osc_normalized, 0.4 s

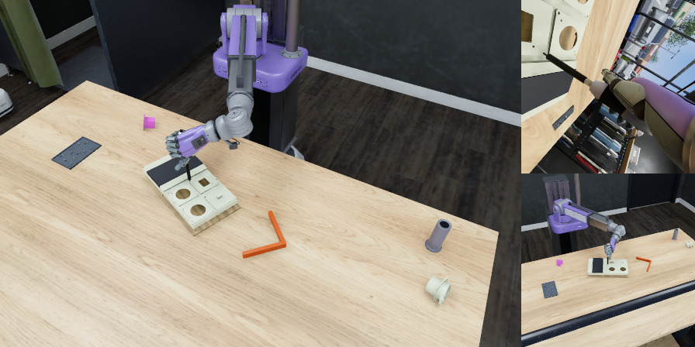R 712 123 189, -9 -95 -29, 99 -5 -16, 0, tips 65 96 79, 21 43 86, 5 35 81, -11 34 77, -28 38 73. Base. Camera 1426 809 1021, -62 -33 -71, -48 88 1

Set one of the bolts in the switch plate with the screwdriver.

[0.010, 0.002, -0.015, 0.000, 0.000, 0.000, 1.00, 0.000, 0.000, 0.000, 0.000, 0.000, 0.000, 0.000, 0.000, 0.000, 0.000, 0.000, 0.000, 0.000, 0.000, 0.000, 0.000, 0.000, 0.000]
